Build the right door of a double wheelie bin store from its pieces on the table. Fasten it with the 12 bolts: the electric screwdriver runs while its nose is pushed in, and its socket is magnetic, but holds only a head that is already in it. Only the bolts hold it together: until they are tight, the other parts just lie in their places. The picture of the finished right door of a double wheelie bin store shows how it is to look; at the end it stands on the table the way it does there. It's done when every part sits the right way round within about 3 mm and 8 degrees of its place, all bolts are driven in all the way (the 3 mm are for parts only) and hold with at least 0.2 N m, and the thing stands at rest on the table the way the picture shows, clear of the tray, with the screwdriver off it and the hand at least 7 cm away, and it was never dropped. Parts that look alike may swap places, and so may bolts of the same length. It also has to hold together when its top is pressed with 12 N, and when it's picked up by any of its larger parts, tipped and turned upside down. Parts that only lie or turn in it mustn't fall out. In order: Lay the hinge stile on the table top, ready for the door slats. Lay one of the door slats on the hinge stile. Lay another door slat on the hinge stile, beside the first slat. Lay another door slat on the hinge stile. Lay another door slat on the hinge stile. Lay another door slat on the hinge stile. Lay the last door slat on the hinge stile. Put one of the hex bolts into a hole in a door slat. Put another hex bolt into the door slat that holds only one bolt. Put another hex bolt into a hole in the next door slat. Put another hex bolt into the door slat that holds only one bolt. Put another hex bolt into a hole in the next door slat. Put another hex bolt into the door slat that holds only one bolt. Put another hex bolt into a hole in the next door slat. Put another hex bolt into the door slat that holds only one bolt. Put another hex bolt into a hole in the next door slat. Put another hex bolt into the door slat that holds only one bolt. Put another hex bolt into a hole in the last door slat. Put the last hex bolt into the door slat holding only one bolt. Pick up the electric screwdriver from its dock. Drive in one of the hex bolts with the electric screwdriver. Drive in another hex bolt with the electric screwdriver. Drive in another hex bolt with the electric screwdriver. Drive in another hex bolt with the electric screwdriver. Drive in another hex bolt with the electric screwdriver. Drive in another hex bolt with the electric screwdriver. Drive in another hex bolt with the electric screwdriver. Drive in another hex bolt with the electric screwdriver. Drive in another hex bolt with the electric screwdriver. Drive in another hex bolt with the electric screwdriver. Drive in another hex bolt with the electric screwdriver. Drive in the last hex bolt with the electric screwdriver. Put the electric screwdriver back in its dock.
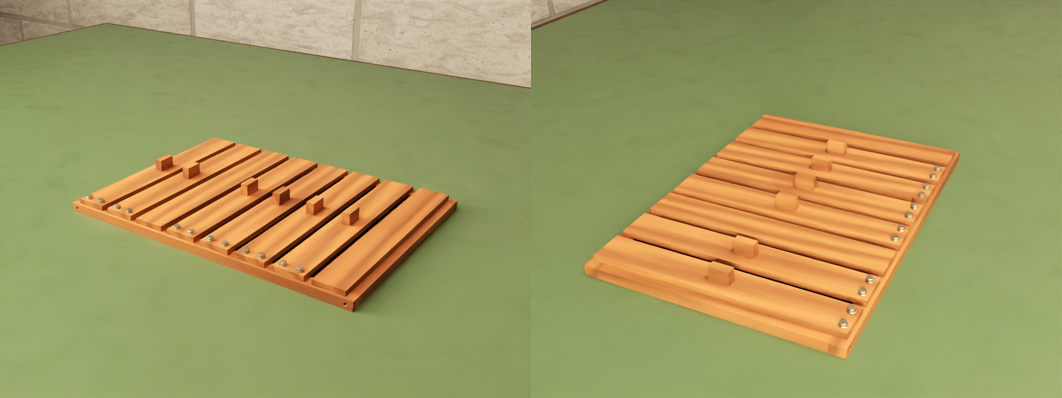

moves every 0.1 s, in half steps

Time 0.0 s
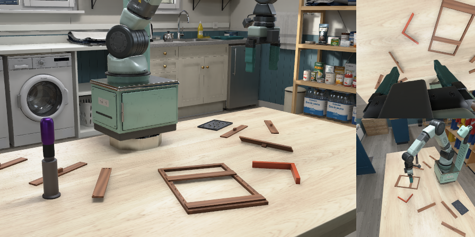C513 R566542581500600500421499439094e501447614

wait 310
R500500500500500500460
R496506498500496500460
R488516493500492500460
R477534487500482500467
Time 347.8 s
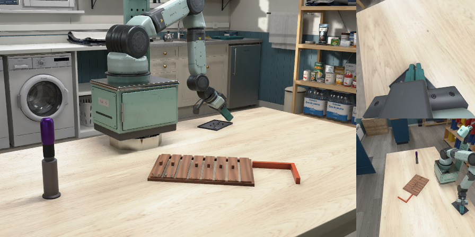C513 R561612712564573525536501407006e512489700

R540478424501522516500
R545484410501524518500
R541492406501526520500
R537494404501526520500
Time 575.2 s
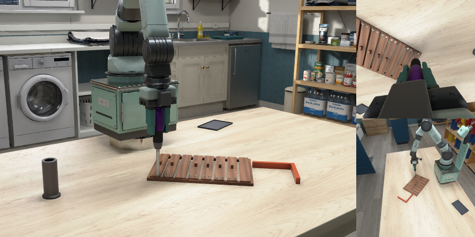C513 R487583548500600501417500445034e474453582

hold
hold
hold
hold
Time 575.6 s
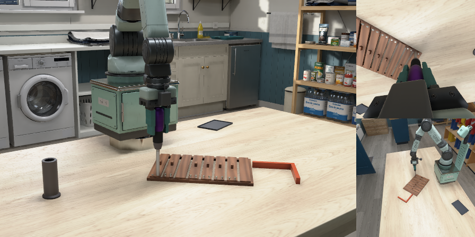C513 R487584548500600501417500445034e474453582

R502508500
hold
hold
hold
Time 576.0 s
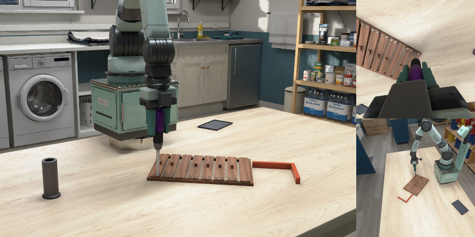C513 R487584548499600501417500445034e474453582

hold
hold
hold
hold
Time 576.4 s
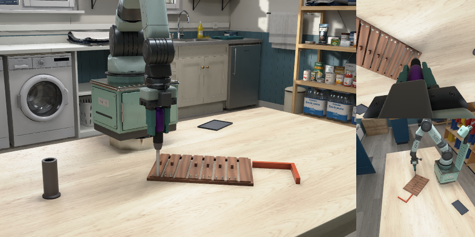C513 R487584548500600501417500445034e474453582

hold
hold
hold
hold
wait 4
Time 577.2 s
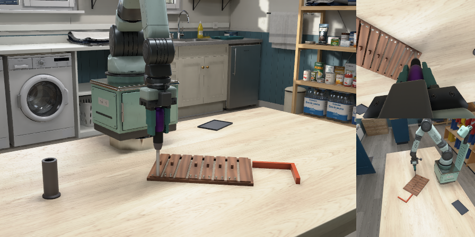C513 R487584548500600501417500445034e474453582

hold
hold
hold
hold
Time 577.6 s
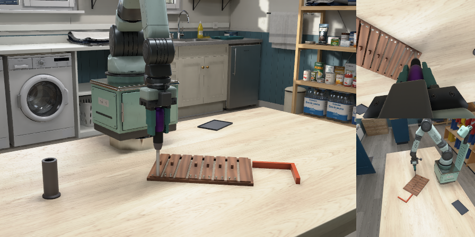C513 R487584548500600501417500445034e474453582

hold
hold
hold
hold
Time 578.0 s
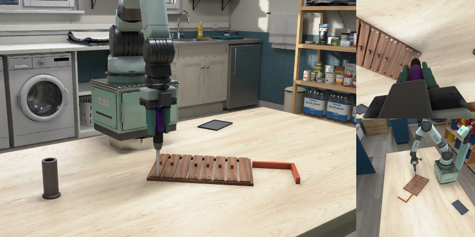C513 R487584548500600501417500445034e474453582

hold
R502504500500500500500
R504500500500500502500
R512498501501500510500
